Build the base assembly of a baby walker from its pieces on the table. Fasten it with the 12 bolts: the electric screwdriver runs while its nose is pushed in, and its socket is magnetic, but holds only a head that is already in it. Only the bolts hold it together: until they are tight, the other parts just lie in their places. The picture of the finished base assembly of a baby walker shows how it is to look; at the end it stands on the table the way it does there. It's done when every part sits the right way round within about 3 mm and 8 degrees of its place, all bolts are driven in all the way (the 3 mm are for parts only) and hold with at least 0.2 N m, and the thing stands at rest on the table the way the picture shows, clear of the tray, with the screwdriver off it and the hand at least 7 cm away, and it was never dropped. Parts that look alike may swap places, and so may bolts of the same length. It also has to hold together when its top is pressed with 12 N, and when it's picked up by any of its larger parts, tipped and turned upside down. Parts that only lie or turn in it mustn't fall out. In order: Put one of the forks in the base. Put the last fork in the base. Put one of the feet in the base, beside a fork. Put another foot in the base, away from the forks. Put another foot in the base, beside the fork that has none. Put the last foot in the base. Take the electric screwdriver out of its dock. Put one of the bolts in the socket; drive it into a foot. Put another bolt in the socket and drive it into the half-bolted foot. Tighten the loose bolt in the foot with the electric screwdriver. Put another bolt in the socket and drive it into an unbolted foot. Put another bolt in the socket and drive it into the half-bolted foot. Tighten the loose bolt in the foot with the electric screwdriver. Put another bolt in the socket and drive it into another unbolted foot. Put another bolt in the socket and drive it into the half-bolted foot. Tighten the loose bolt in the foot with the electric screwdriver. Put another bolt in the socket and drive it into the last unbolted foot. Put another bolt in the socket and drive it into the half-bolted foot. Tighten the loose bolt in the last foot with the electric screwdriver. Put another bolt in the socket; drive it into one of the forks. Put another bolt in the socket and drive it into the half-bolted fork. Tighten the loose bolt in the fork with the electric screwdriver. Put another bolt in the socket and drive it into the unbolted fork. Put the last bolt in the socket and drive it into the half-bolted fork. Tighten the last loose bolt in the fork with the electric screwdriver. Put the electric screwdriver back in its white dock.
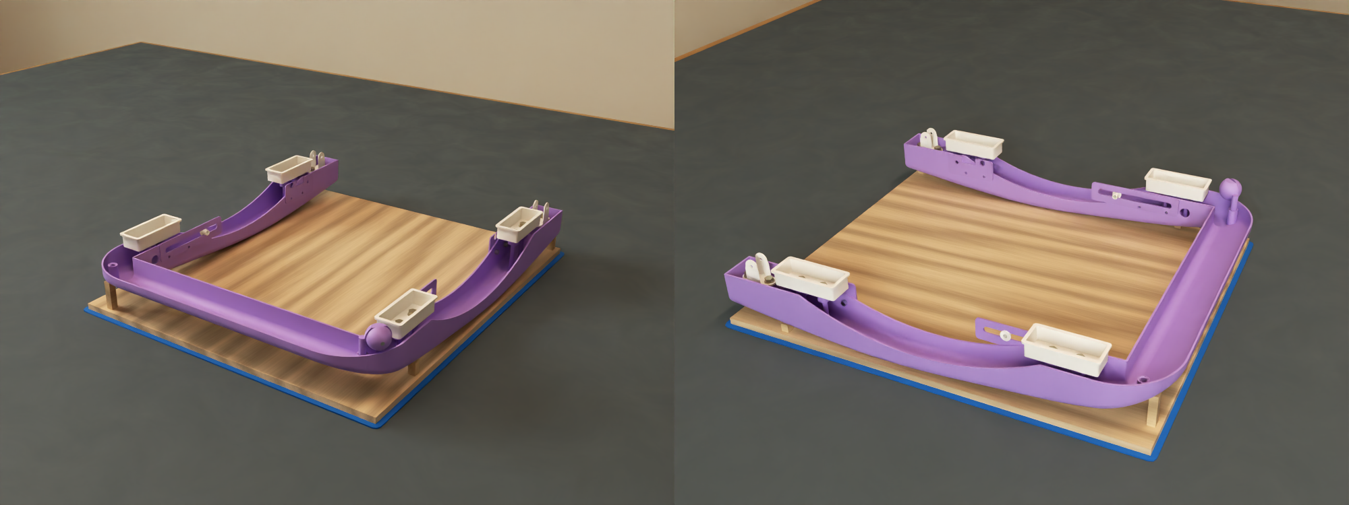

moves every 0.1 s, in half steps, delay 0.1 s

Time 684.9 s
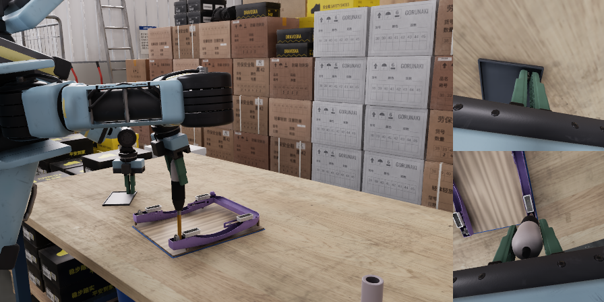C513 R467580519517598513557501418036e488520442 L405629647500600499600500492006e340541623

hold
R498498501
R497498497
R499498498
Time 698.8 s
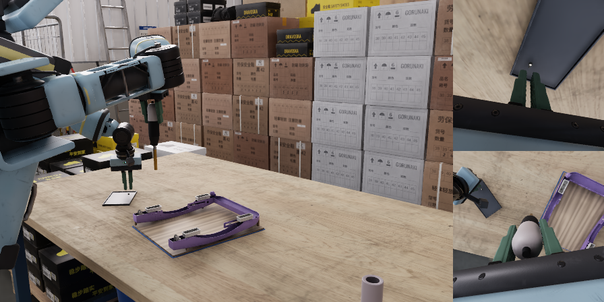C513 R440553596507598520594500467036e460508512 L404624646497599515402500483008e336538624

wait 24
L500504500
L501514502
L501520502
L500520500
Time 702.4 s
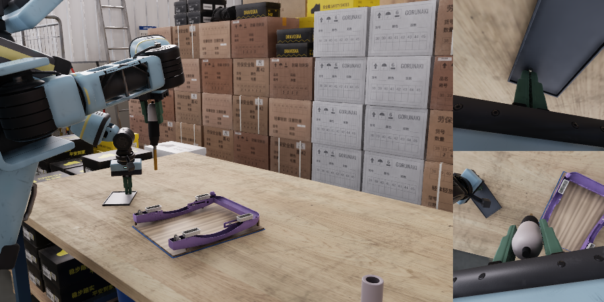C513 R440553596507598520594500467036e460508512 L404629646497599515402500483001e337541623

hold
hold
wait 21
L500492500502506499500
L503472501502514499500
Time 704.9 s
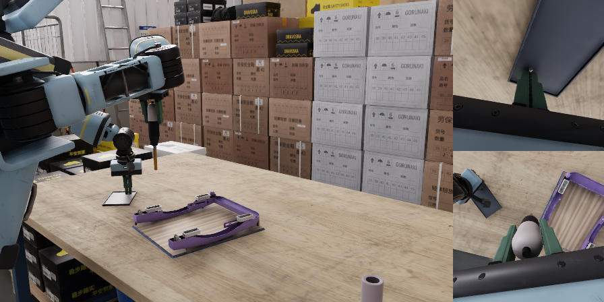C513 R440553596507598520594500466036e460508512 L404628646498599516401500484001e336540624

L504462500506528498500
L506472498509546496500
L506486498511558496500e478482509
L507490497511562496500
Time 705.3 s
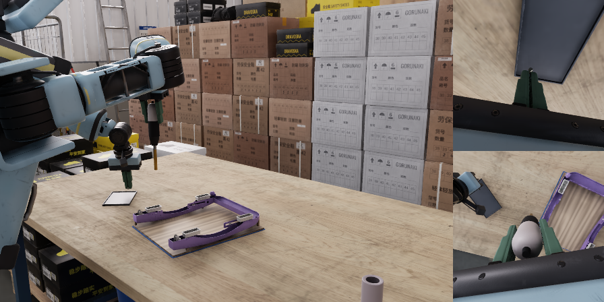C513 R440553596507598520594500467036e460508512 L405622646506598521401502516001e332536625

L507492497511562496500
L507492497511560496500
L507494495512560498500
L508494493514560497500e480490503
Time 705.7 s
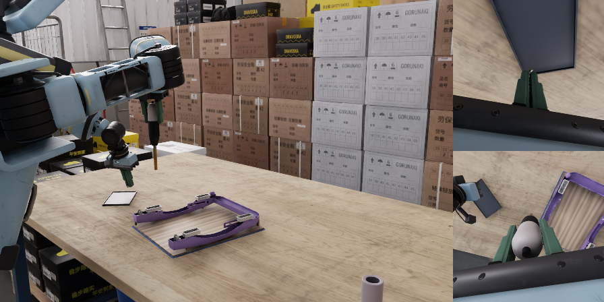C513 R440553596507598520594500467036e460508512 L407621645519595524419501559001e326535626

L506494493516560496500
L506494493518560497500
L505494496521558498500
L507494495523556498500e485488501
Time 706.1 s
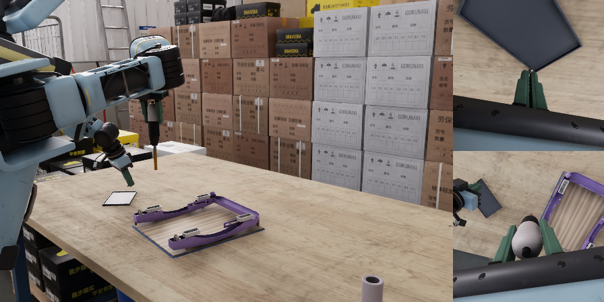C513 R440553596507598520594500467036e460508512 L408619644532591526453492588001e322533627

L507492495525556499500
L507492495527556498500
L506494493529556497500
L508492493531554497500
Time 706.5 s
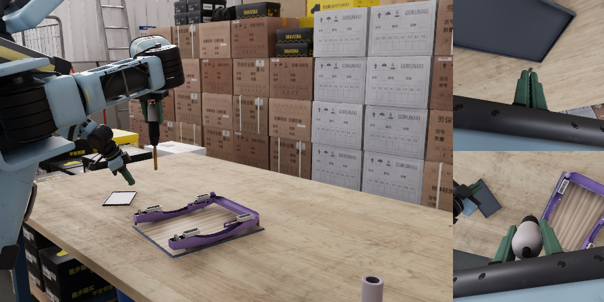C513 R440553596507598520594500467036e460508512 L409618643544585527493473596001e318532627

L509490490532552499500
L512486487534552500500e494488500
L513482484536552499500
L516478479536550499500
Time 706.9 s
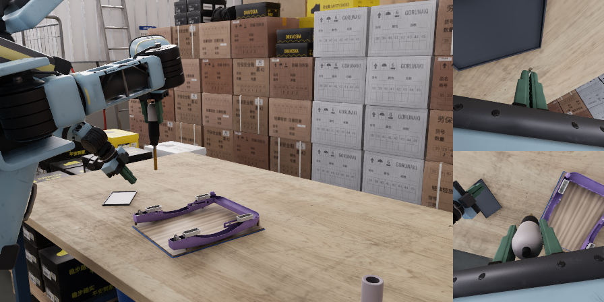C513 R440553596507598520594500466036e460508512 L412615640556578528529449581001e316530627

L515478477539548500500
L516474475540546499500
L518472469540544499500
L521468466543544501500
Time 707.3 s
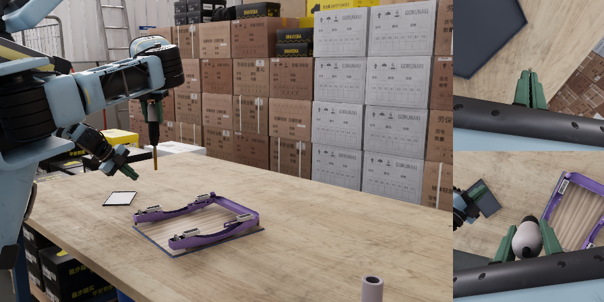C513 R440553596507598520594500467036e460508512 L416609634566569529553430548001e315529627

L522466464545544500500
L524466461547542499500
L525468458549540498500e515492501
L526472456549538498500
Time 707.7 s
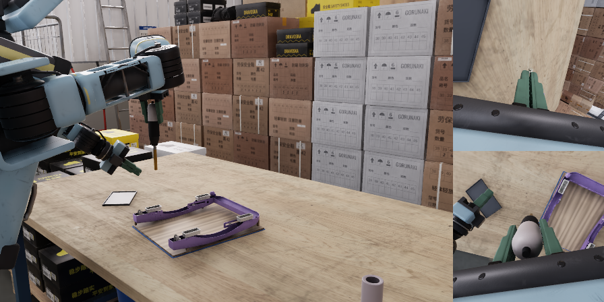C513 R440553596507598520594500467036e460508512 L421602626575559529561421502001e317528627

L526476456549536498500
L526482456551534500500e519516499
L525488454553532499500
L525494454553532499500
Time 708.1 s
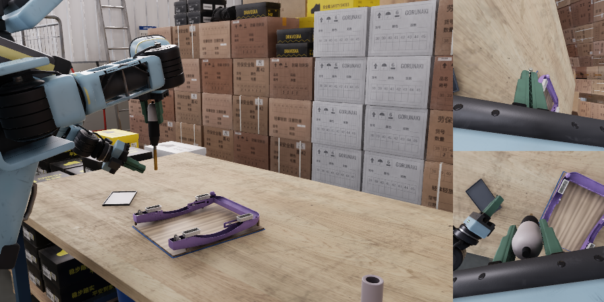C513 R440553596507598520594500466036e460508512 L426598618582550529558428462001e320529627

L525498454554530501500e529526497
L524500452556528500500
L524502452557526497500
L526502451556526496500e537532490
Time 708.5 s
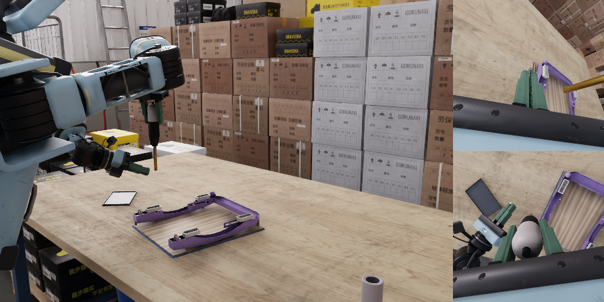C513 R440553596507598520594500466036e460508512 L432598606589536528543456421001e330535626

L526506451555524498500
L524506452553524499500e532532488
L521504460546522497500e521530488
L516504468533516498500
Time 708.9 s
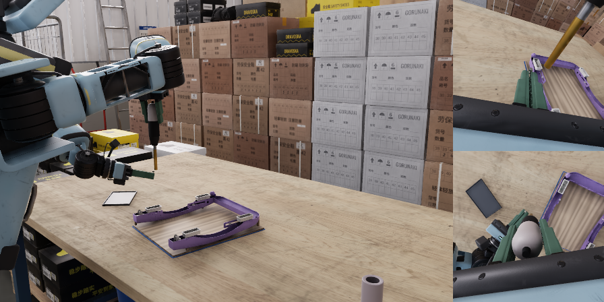C513 R440553596507598520594500466036e460508512 L438599597593526524528487405001e336540624

L511502479521510498500
L505502490509504501500
hold
L500498500500500500500
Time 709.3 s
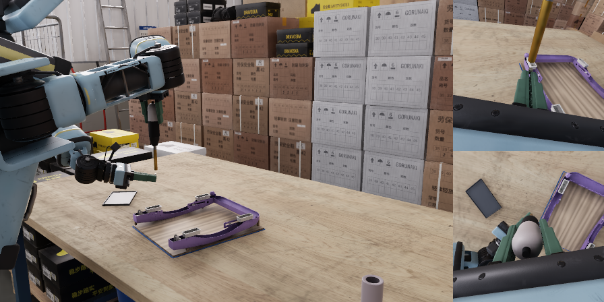C513 R440553596507598520594500467036e460508512 L439599594595523522522500403001e339542623

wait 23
R499498498
R499504498
R500508496
R501508497
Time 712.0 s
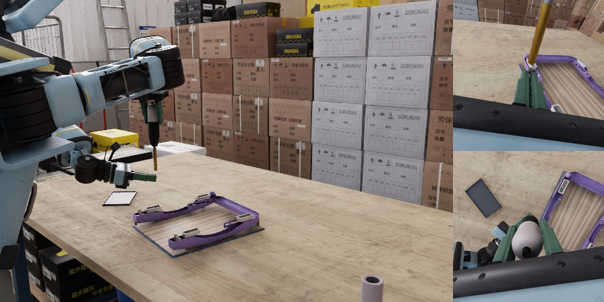C513 R440554596507598520594500467036e461508512 L439599594595523522522500403001e339542623

R500506500
R500506500
R499504498
R499502498
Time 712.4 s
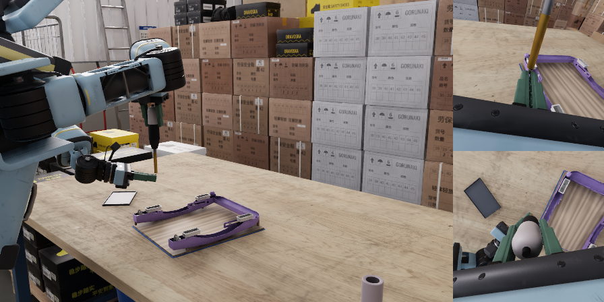C513 R440556596507598520594500467036e461509512 L439599594595523522522500403001e339542623

hold
hold
R497500499
R495500498
hold
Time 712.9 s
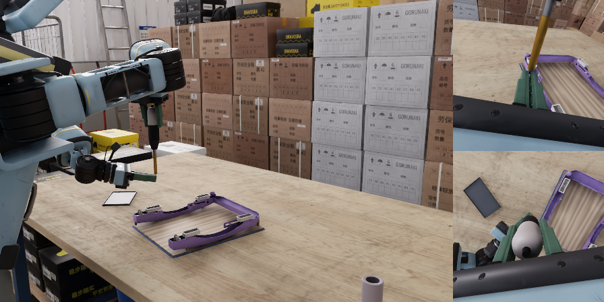C513 R440556596507598520594500466036e461509512 L439599594595523522522500403001e339542623

R496498500
L500498500501500502500
L498498501498500511500
L497498499496500519500
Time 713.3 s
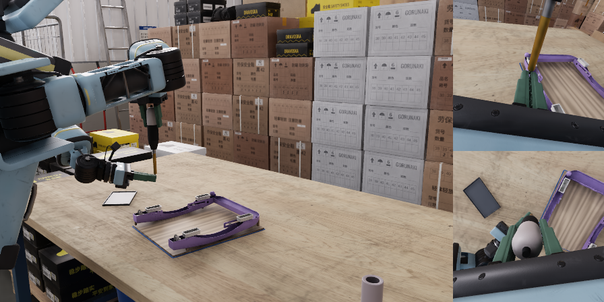C513 R439556596508598520594499466036e461509512 L439599594594527522522500403001e339541623

R500498500 L497498499495500521500
R502500499 L497500499496500519500
L498500501498500511500
hold
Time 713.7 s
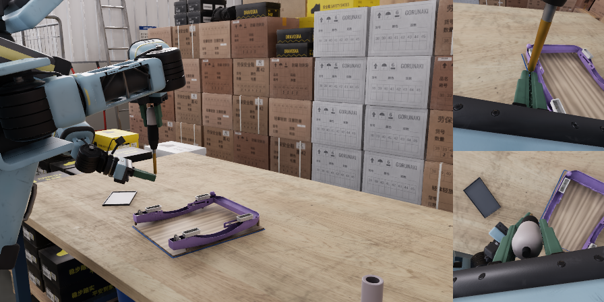C513 R439556596507598520594500466036e461509512 L439599594590539521522500403001e341534624

hold
hold
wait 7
R500498500500510500500
R502500499500542500500e491490505
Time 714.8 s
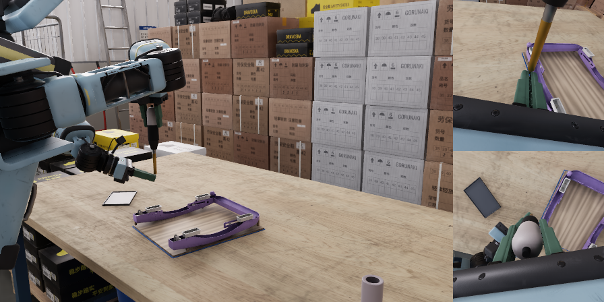C513 R440556596508598520593500464036e461509512 L439599594590539521522500403001e341534624

R506500498500570500500
R505498496500582500500
R505494496500582500500e474486516
R503498497500582500500
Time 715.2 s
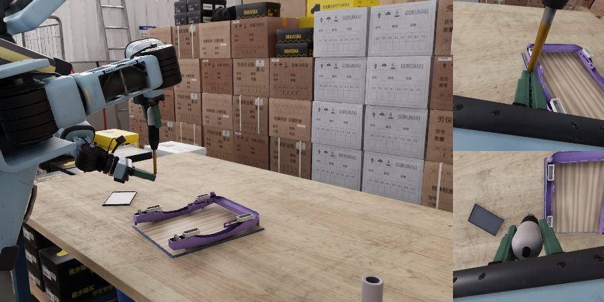C513 R441556595516598512559500419036e457507515 L439599594590539521522500403001e341534624

R503498497499584498500
R502504495500584500500
R502496495502572499500e480494514 L500498500
R500498496501540497500
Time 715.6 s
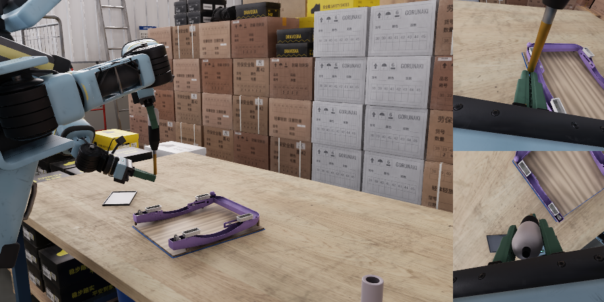C513 R442557594520598500503500400036e451507519 L439599594590539521522500403001e341534623

R499500498501512497500
hold
hold
hold
